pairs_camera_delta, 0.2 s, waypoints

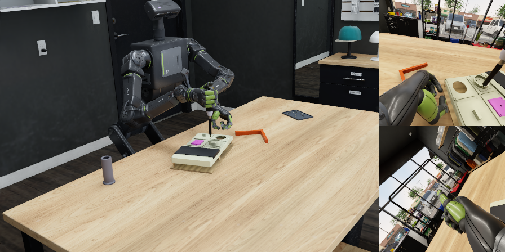R 141 -140 1827, 98 -5 -18, -16 29 -94, 0, tips 66 95 80, 22 39 75, 5 34 72, -11 33 71, -29 43 75. L 144 22 2012, -17 91 -38, -94 -4 34, 1, tips 17 -35 106, 18 -59 107, 6 -43 74, -10 -40 66, -21 -39 59. Base. Camera 731, -6 -94 -32

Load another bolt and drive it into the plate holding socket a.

R: position x=+0 y=+14 z=+5 rotation rx=-0.1 ry=+0.2 rz=+0.3 thumb thumb_x=-2 thumb_y=+0 thumb_z=+0 index index_x=+0 index_y=+1 index_z=-5 middle middle_x=+0 middle_y=+3 middle_z=-5 ring ring_x=+0 ring_y=+2 ring_z=-3 little little_x=+0 little_y=+0 little_z=-1 | L: position x=+0 y=-1 z=+1 rotation rx=-0.1 ry=-0.2 rz=+0.0 grip=-1 thumb thumb_x=+0 thumb_y=+0 thumb_z=+0 index index_x=+0 index_y=+1 index_z=+0 middle middle_x=+0 middle_y=+0 middle_z=+0 ring ring_x=+0 ring_y=+0 ring_z=+0 little little_x=+0 little_y=+0 little_z=-1 | base forward=+1 left=+0 turn_left=+0.0
